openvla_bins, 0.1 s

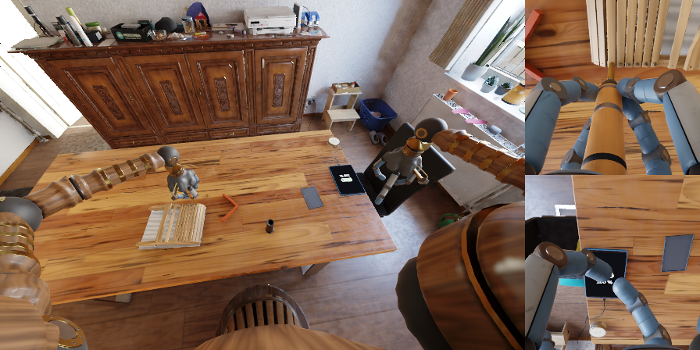R 555 25 833, 1 61 79, -80 -47 37, 9, tips 0 -15 163, 146 0 158, 0 14 163, -146 0 158. L -374 97 955, 0 60 80, -67 59 -45, 20, tips 0 21 177, 23 -12 177, -8 -19 176, -15 10 175. Base. Camera 991, 0 -61 -79

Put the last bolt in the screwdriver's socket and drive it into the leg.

128 128 128 128 128 128 13 128 128 128 128 128 128 128 128 128 128 128 128 129 128 128 128 128 128 6 128 128 128 128 128 128 128 128 128 128 128 128 128 128 128
